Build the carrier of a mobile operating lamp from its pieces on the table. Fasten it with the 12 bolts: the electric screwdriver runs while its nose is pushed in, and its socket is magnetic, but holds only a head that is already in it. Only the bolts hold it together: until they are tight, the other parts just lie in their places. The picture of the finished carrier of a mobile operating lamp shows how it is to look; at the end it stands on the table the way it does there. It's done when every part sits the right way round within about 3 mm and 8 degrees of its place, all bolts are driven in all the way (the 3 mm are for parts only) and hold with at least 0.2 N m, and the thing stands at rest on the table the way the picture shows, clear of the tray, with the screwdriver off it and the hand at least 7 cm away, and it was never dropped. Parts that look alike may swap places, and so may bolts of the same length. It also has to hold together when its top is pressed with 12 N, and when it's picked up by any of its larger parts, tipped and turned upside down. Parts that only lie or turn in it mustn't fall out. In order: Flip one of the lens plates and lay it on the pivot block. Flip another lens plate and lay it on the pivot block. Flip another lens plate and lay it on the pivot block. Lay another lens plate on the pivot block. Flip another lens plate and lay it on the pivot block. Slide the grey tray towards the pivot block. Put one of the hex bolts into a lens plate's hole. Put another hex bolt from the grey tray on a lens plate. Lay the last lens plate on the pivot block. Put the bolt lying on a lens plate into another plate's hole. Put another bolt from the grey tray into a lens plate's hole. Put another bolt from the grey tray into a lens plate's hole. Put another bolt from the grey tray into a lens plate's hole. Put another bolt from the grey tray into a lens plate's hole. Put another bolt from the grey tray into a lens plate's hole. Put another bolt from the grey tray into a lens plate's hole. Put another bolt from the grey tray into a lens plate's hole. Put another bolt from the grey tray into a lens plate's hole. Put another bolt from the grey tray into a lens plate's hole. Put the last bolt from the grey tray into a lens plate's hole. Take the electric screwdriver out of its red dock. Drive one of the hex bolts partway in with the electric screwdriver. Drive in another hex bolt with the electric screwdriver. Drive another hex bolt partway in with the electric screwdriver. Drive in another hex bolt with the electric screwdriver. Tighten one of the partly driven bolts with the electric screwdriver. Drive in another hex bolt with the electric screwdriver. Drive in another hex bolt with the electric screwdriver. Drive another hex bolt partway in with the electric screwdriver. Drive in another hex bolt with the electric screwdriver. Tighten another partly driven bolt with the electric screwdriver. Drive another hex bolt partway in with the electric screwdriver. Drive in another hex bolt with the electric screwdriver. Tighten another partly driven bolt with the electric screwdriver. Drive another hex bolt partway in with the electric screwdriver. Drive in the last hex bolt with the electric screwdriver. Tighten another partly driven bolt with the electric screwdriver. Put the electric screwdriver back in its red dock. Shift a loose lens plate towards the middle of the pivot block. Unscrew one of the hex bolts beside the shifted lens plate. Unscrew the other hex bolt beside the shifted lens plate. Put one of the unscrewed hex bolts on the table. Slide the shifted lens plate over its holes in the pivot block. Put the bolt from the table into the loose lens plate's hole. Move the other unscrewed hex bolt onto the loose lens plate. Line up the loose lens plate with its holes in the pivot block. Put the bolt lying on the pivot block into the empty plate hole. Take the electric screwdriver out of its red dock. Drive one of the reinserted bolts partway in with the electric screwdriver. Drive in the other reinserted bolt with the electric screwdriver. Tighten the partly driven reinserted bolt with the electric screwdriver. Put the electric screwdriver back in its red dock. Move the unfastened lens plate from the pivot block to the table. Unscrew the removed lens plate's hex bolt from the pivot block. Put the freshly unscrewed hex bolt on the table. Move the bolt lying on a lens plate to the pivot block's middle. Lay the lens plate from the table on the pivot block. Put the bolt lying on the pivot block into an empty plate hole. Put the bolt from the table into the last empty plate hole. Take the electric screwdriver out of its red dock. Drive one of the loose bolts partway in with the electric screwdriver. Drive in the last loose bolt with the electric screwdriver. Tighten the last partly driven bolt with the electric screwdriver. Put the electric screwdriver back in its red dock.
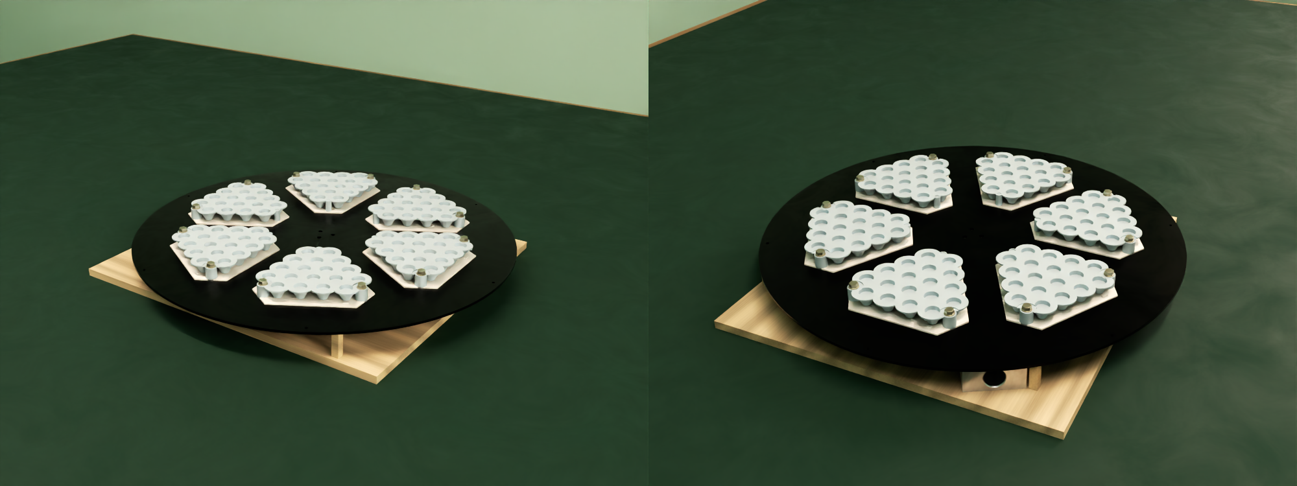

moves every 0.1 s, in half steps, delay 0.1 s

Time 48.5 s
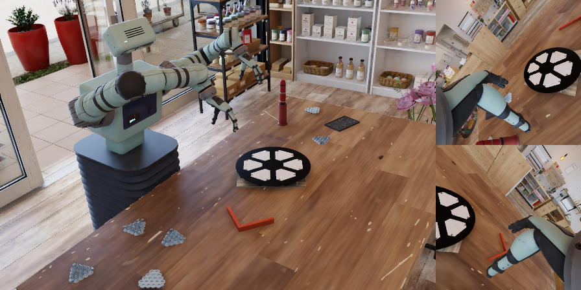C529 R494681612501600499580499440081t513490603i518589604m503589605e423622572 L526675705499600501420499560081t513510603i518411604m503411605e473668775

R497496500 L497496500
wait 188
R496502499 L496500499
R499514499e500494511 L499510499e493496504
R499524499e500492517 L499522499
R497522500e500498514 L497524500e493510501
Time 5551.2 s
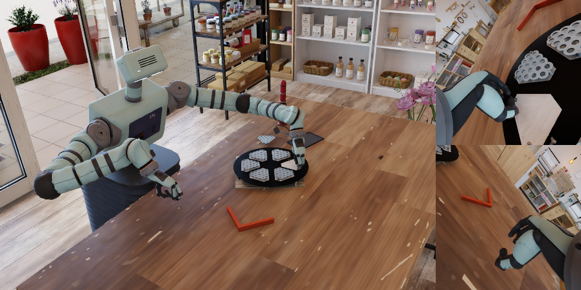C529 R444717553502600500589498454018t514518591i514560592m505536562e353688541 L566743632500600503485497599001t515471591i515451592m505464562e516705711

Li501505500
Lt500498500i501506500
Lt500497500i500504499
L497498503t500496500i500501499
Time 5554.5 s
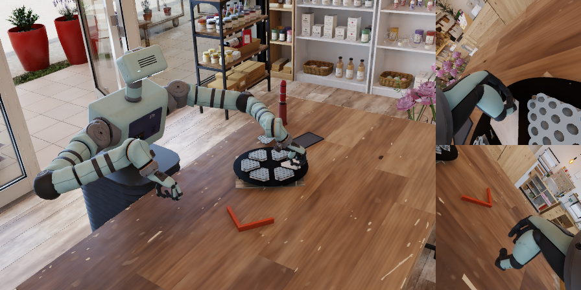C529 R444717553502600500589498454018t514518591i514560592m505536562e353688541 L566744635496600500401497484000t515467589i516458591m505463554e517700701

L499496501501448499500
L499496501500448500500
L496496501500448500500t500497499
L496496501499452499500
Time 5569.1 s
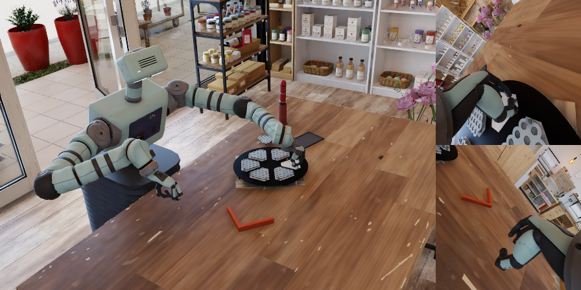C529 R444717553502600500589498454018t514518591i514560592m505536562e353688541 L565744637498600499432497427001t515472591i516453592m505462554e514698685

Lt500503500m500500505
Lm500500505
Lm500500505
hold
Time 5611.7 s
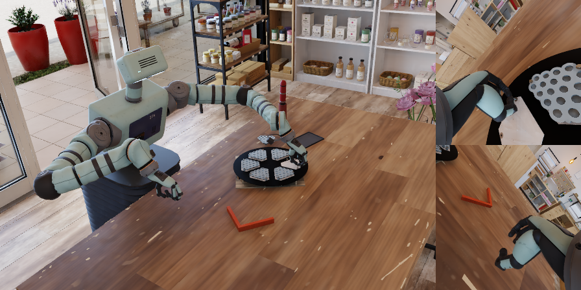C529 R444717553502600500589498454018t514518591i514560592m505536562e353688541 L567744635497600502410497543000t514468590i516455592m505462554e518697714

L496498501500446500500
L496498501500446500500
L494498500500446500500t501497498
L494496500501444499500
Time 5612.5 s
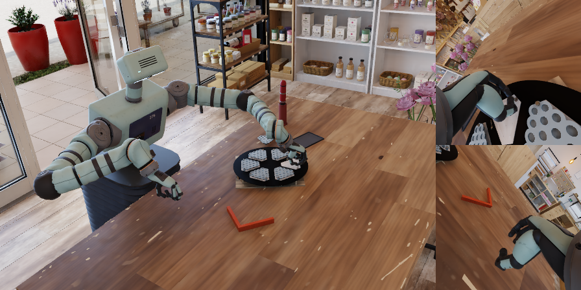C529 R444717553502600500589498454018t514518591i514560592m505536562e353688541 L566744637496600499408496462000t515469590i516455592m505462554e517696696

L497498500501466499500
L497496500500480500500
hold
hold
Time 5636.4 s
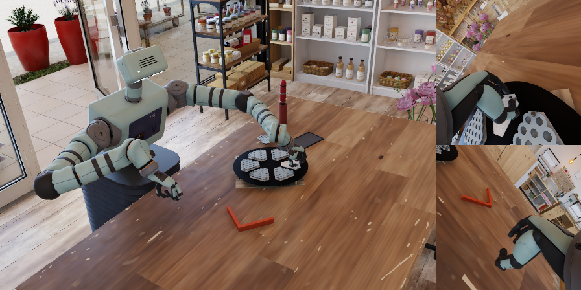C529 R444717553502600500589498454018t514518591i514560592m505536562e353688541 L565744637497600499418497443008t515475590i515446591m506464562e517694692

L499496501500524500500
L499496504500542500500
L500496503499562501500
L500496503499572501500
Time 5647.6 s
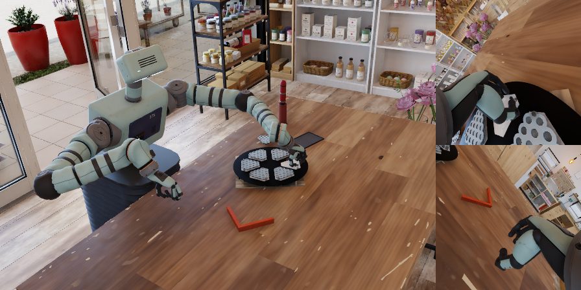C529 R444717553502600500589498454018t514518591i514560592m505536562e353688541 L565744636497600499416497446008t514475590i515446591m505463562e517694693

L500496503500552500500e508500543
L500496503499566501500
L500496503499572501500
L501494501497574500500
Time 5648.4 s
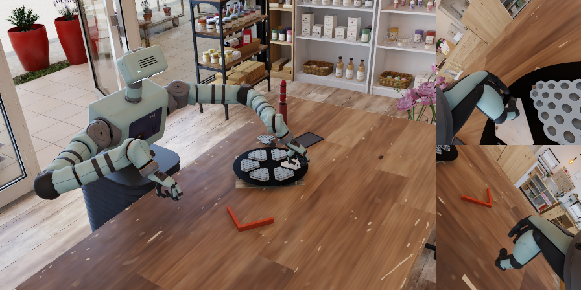C529 R444717553502600500589498454018t514518591i514560592m505536562e353688541 L567744635498600503409496541008t515475590i515446591m505463562e518695715

L500496500499574501500
L500496500497574500500
L499496501499572501500
L499496501499572501500
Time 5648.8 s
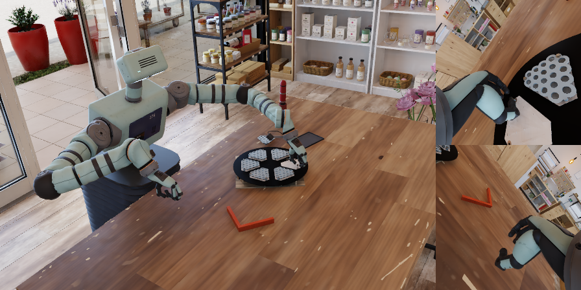C529 R444717553502600500589498454018t514518591i514560592m505536562e353688541 L567744634499600504446496584008t515475590i515446591m505463562e517697717

L497498500499574501500
L497498500500570500500
L497496500499556499500
L499496501500540500500
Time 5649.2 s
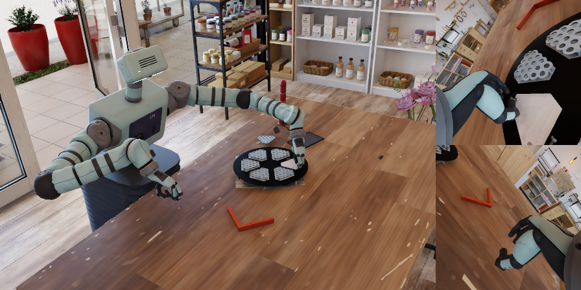C529 R444717553502600500589498454018t514518591i514560592m505536562e353688541 L566744633500600504496496600008t515475590i515446591m505463562e517701710

L499496501500520500500
L497496500500506500500
hold
L497496503
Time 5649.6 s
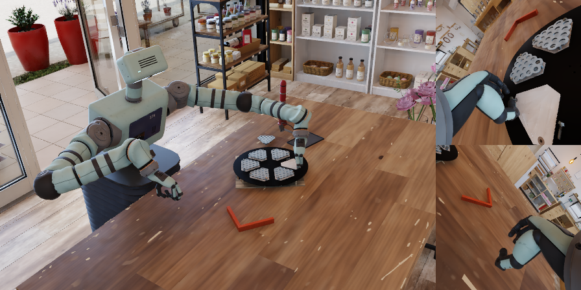C529 R444717553502600500589498454018t514518591i514560592m505536562e353688541 L566743633501600503510497599008t515475590i515446591m505463562e517701707

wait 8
Lt500498500i500503500
Lt500496500i500505500
L497496503
Lt500497500i501505500
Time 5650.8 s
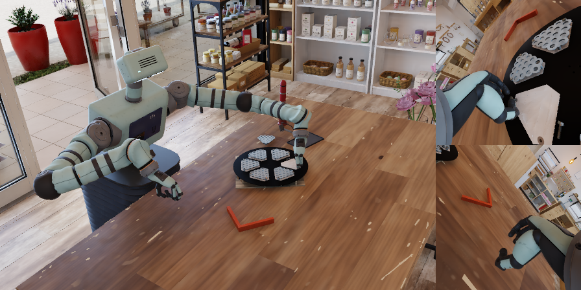C529 R444717553502600500589498454018t514518591i514560592m505536562e353688541 L566743633501600504509496599004t515473590i515448592m505463562e517701707

Li501505500
Li501505500
Lt500498500i500505500
Lt500497500i500505499
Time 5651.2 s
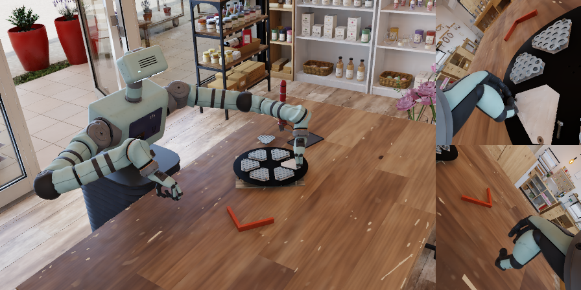C529 R444717553502600500589498454018t514518591i514560592m505536562e353688541 L566743633501600504509496599000t515471590i516454592m505463562e517701707

Lt500496500i500501500
L497498503t500496500
Lt500499499i500502499
Lt501498498i501505497m500500498
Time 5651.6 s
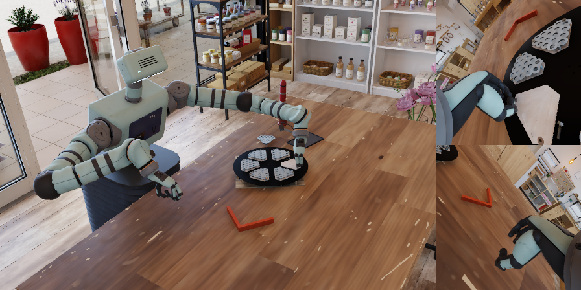C529 R444717553502600500589498454018t514518591i514560592m505536562e353688541 L566743633501600503509496599000t514468591i516454592m505463562e517701707

L500498503500498500500t501497498i501506497m500500497
L497498503500488500500
L496498504500476500500m500500497
L499498504499462499500t500496498m500500497
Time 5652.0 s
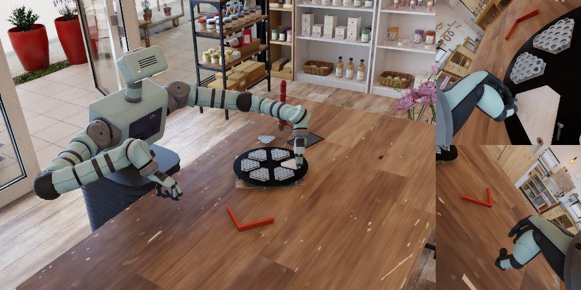C529 R444717553502600500589498454018t514518591i514560592m505536562e353688541 L566744633500600504503496600000t515469591i516455592m505463560e517701710

L499500504499452499500e500486531
L499498504500448500500m500500497
L499498504500446500500
L499498504500446500500t501496498m500500498
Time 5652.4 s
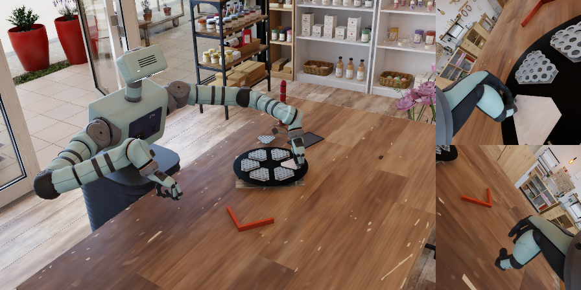C529 R444717553502600500589498454018t514518591i514560592m505536562e353688541 L566744633499600504467496594000t514469591i516455592m505463556e517697717

L500498506500446500500m500499498
L500498506499446499500
L499496507499446499500
L497496506500446500500
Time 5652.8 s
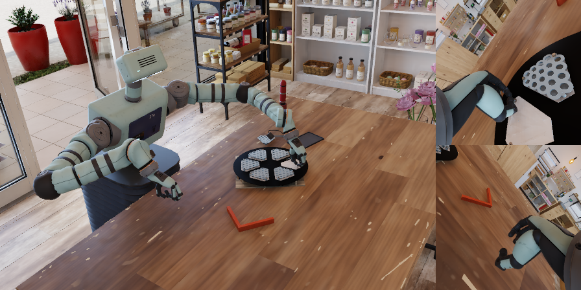C529 R444717553502600500589498454018t514518591i514560592m505536562e353688541 L567744634498600503432497573000t514469591i516455592m505462554e517694718

L499498504500446500500
L499498504500446500500
L499498504501446499500
L499498504501446499500
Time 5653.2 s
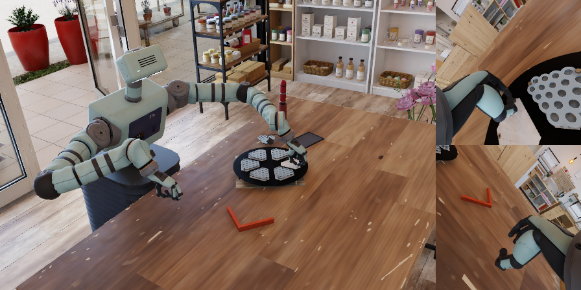C529 R444717553502600500589498454018t514518591i514560592m505536562e353688541 L567744635497600502408496539000t515468590i516456592m505462554e518693714

L497498503500448500500
L497496503500448500500
L497496503501446499500
L496496501501446499500
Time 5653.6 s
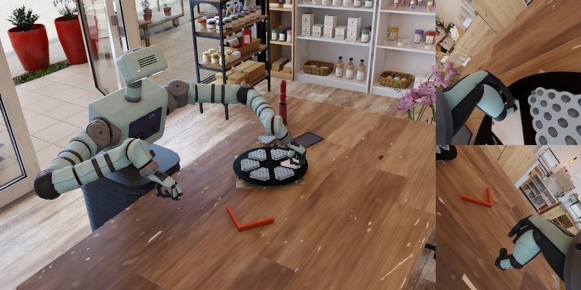C529 R444717553502600500589498454018t514518591i514560592m505536562e353688541 L566744636496600501400496499000t515467589i516458591m505462554e518693706

L496498501500448500500
L496496501500448500500
L497496503500448500500e495494446
L497496503500458500500
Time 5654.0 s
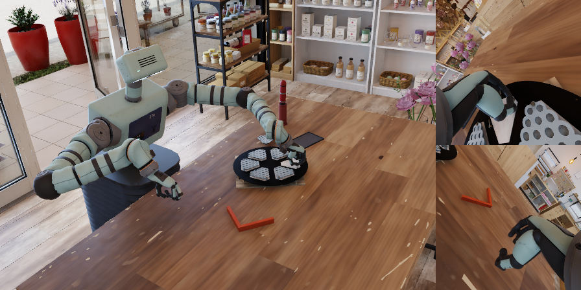C529 R444717553502600500589498454018t514518591i514560592m505536562e353688541 L565744636496600499409497459000t515467589i516458591m505462554e517692695

L497496503501470499500
L497496503
L497498503499496499500
hold
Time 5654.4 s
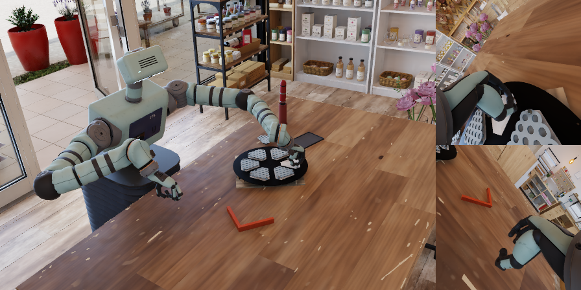C529 R444717553502600500589498454018t514518591i514560592m505536562e353688541 L565744636497600499418497443000t515467589i516458591m505462554e517692692

hold
hold
hold
hold
hold
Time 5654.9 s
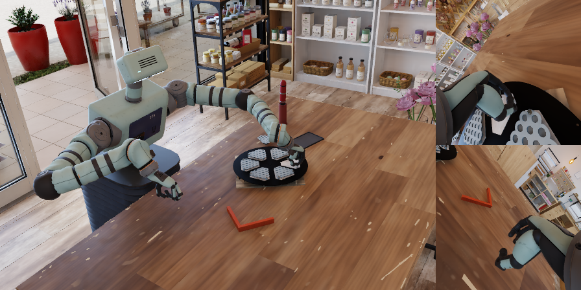C529 R444717553502600500589498454018t514518591i514560592m505536562e353688541 L565744636498600499418497443000t515467589i516458591m505462554e517692692

Lt500501500i500498500m500500502
Lt500506501i499491501m500501506
Lt499508501i498489501m500502506
Li498489501m500501506
Lt500504500i499492500m500500504
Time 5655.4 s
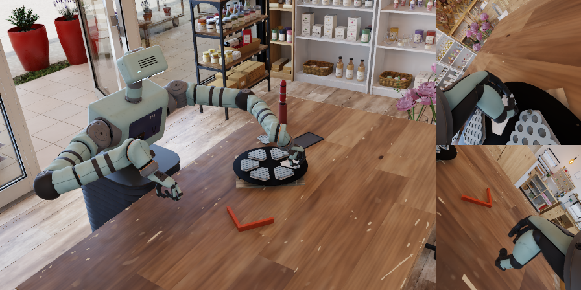C529 R444717553502600500589498454018t514518591i514560592m505536562e353688541 L565744636497600499418497443005t514474590i515448592m505464560e517692692

Li499497500m500500502
Lm500499501
Li500501500
hold
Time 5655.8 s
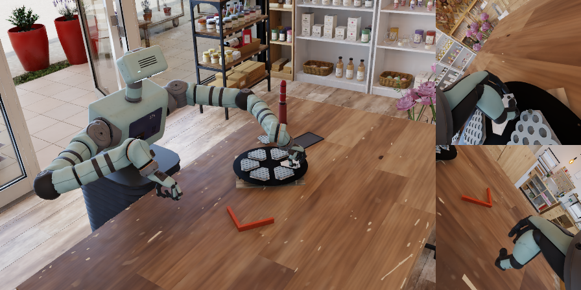C529 R444717553502600500589498454018t514518591i514560592m505536562e353688541 L565744637498600499418497443008t515475590i514445592m505463562e517692692

Li500501500
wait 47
L499496501500506500500
L499496501500520500500
L499498504500538500500
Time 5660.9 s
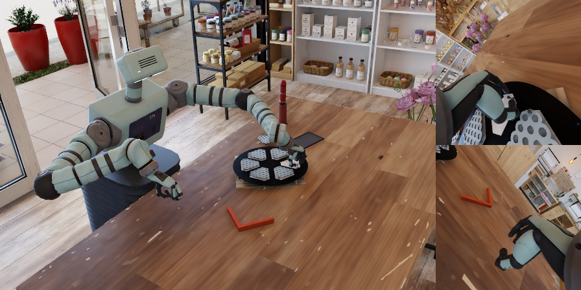C529 R444717553502600500589498454018t514518591i514560592m505536562e353688541 L565744636498600499416497446008t515475590i515446592m505463562e517692694

L500496506500558500500
L501496504499574501500
L501496504499580501500
L501496504500580500500
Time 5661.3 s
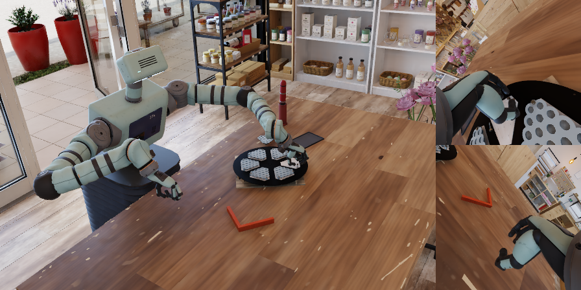C529 R444717553502600500589498454018t514518591i514560592m505536562e353688541 L566744636497600501400497491008t515475590i515446592m505463562e518693707

L501496501499578501500
L501496501499578501500
L500496503497580500500e497500534
L500496503497580500500
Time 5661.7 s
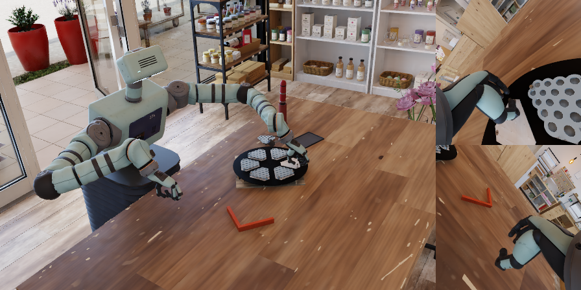C529 R444717553502600500589498454018t514518591i514560592m505536562e353688541 L567744636498600504413496549008t515475590i515446592m505463562e518693717

L500496503499580501500
L500498503499574501500
L500496500497558500500
L500498500499540501500
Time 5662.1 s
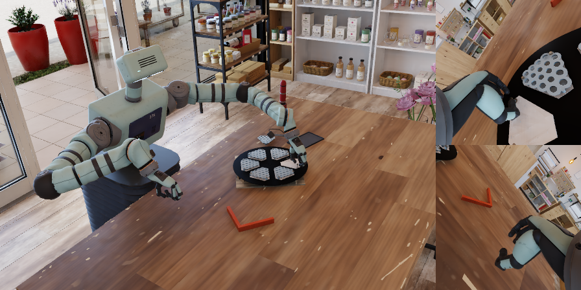C529 R444717553502600500589498454018t514518591i514560592m505536562e353688541 L567744635499600504454496589008t515475590i515446592m505463562e517696718

L499496501499520501500
hold
hold
hold
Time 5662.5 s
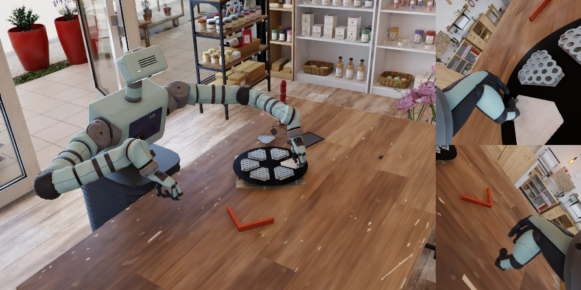C529 R444717553502600500589498454018t514518591i514560592m505536562e353688541 L567744635499600503466497594008t515475590i515446592m505463562e517697717

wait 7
Lt500497500i501504500
Lt500496500i501505500
L497496503i501505500
Li500505500
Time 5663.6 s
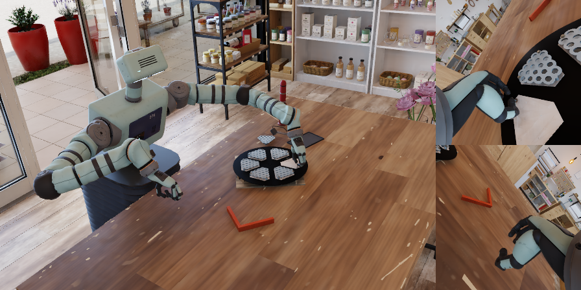C529 R444717553502600500589498454018t514518591i514560592m505536562e353688541 L567744635499600503466497594003t515472590i515450592m505463562e517697717

Lt500498500i500505500
Li501505500
Lt500497500i501505499
Lt500496500
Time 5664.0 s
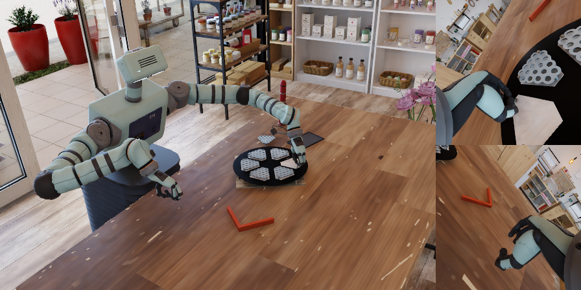C529 R444717553502600500589498454018t514518591i514560592m505536562e353688541 L567743635499600503466497594000t515470590i516455592m505463562e517697717

Li499500500
L499498501t500499499i500501499
Lt500497498i500504498m500500498
L497500503i501505498m500500497
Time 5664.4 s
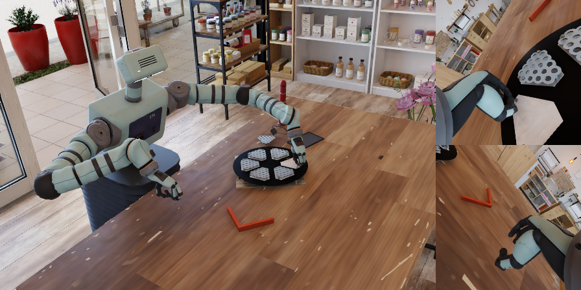C529 R444717553502600500589498454018t514518591i514560592m505536562e353688541 L567744635499600503466497594000t515469591i516456592m505463562e517697717

L497498503501496499500
L499498504501486499500t501496498m500500497
L499498504500476500500
L499498504500462500500m500500497
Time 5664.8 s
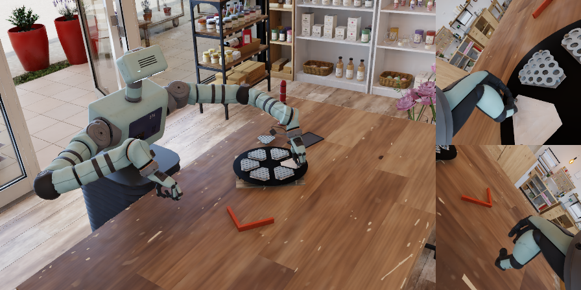C529 R444717553502600500589498454018t514518591i514560592m505536562e353688541 L567744635499600504457496590000t514469590i516456592m505463558e517696718

L499498504500450500500
L499498504500448500500m500500497
L499498504500448500500
L499498504499446499500i501505497m500500498
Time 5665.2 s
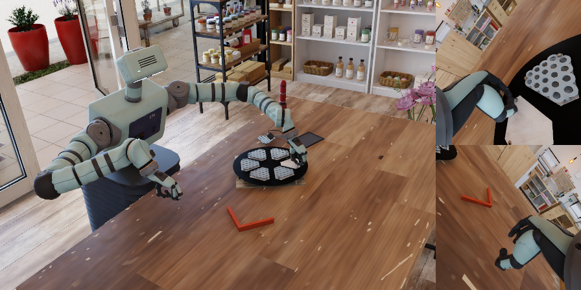C529 R444717553502600500589498454018t514518591i514560592m505536562e353688541 L567744636497600503426496567000t515469590i516456592m505463555e518693719

L496498504499446499500
L496496504501446499500
L496496501501448499500
L496496501500448500500
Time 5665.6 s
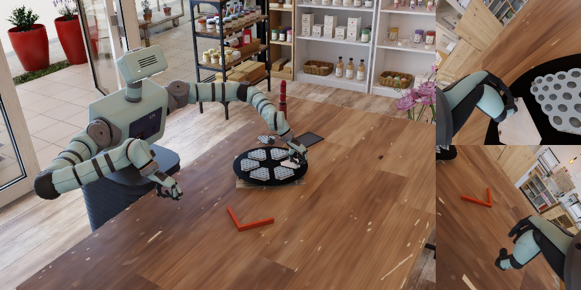C529 R444717553502600500589498454018t514518591i514560592m505536562e353688541 L567743637497600502405497532000t515469590i516456592m506463554e518692715

L496496501500446500500
L494498500501448499500
L494498500501448499500
L493498501500446500500e499496450
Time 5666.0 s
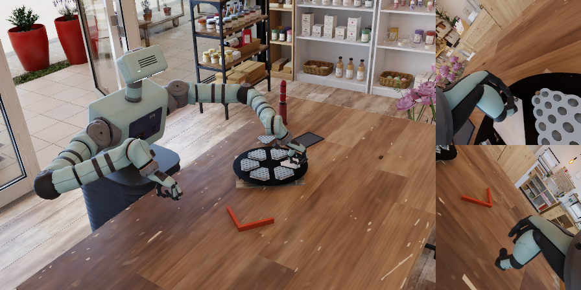C529 R444717553502600500589498454018t514518591i514560592m505536562e353688541 L567743638497600500400497492000t515469590i516456592m506463554e518692707

L493498501500446500500
L494498500500448500500
L494498500501452501500
L494496500501460501500
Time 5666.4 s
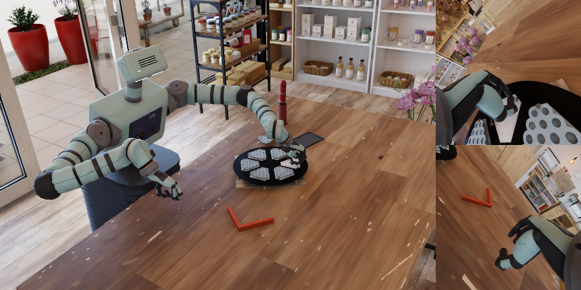C529 R444717553502600500589498454018t514518591i514560592m505536562e353688541 L566744639497600499411497454000t515469590i516456592m506463554e518691697

L496496501501472499500
hold
L497498500500498500500
hold
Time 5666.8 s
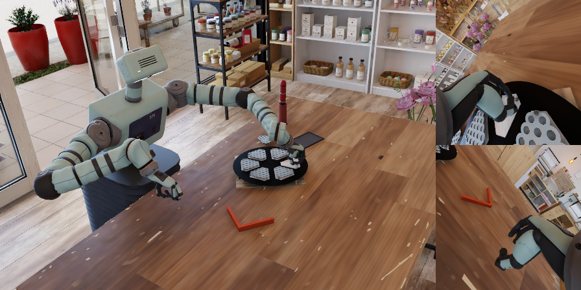C529 R444717553502600500589498454018t514518591i514560592m505536562e353688541 L565743639497600499418497443000t515469590i516456592m506463554e517691694

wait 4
Lt500499499i500502499
Lt500501500i500499500
hold
Lt500502500i500498500
Lt500503500i500498500
